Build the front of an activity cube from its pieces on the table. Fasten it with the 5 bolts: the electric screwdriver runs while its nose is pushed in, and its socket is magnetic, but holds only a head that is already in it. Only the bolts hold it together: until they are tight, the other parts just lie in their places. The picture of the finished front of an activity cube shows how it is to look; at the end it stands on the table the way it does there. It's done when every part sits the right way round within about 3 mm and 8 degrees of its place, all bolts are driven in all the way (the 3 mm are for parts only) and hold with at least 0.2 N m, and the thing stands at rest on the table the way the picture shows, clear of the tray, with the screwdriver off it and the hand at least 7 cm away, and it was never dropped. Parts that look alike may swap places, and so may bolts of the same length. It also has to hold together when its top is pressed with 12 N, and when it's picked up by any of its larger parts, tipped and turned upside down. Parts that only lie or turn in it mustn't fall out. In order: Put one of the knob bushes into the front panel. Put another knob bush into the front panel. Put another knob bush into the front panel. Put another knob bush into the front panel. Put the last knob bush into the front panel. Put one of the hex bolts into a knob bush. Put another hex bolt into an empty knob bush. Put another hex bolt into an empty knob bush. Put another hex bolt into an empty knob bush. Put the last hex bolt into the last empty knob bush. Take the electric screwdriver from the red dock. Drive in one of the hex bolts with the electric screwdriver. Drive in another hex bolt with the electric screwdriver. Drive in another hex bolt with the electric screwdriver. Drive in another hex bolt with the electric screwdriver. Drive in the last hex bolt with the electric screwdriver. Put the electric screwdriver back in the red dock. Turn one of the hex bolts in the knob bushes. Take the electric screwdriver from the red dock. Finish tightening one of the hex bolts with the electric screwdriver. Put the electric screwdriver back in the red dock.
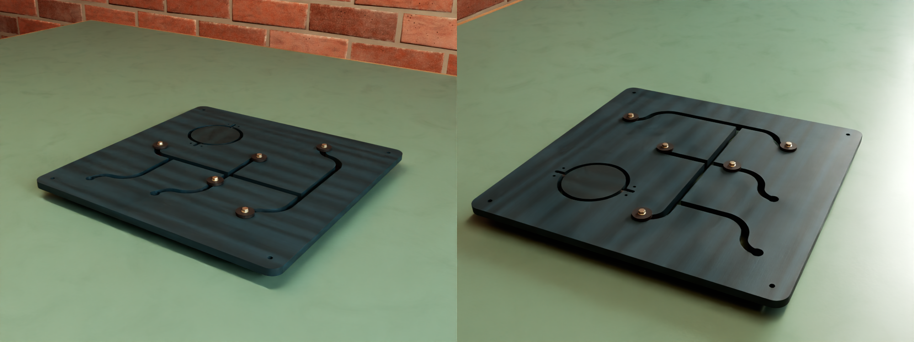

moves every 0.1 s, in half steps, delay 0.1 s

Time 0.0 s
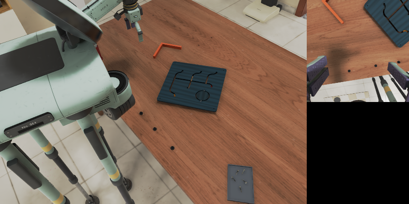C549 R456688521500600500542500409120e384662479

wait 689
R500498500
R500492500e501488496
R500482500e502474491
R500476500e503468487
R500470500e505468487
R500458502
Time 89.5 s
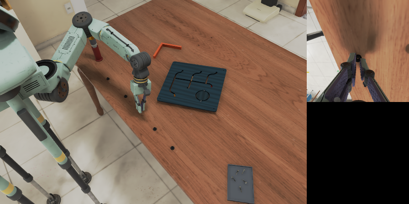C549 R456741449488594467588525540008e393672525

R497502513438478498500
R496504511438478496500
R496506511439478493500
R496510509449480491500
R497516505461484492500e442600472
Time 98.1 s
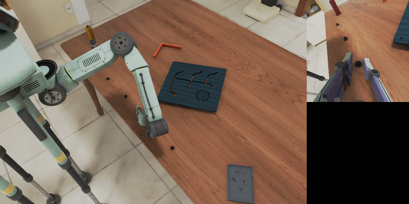C549 R457745446465550579592533520024e450662466

hold
hold
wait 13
R498502500
R495506507500502500500
R494508512
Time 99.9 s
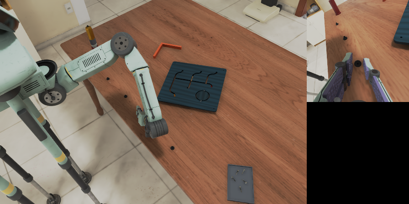C549 R457745446465551579592533520024e450662466

R494510512500502500500
R496510509
hold
R498504502500500500477
hold
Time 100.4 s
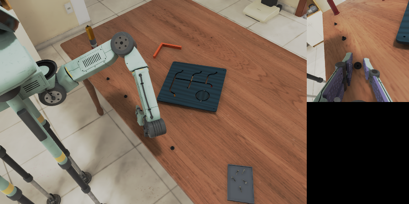C549 R456747448466551579593533519024e450663467

hold
hold
hold
hold
hold
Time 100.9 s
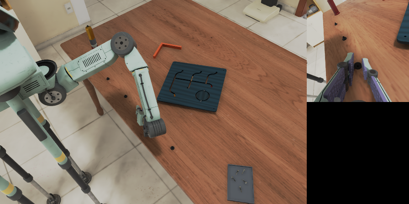C549 R455747448466550579592533519017e450663467

hold
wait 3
Re502538526
hold
hold
hold
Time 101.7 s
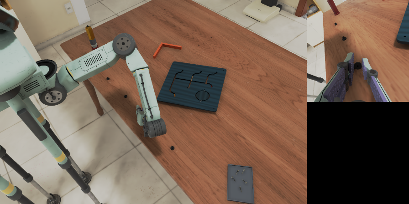C549 R455747448466550579592533519017e450667471

hold
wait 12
R500502502
R500496502e499488494
R502486502e495472489
R502472502e491458486
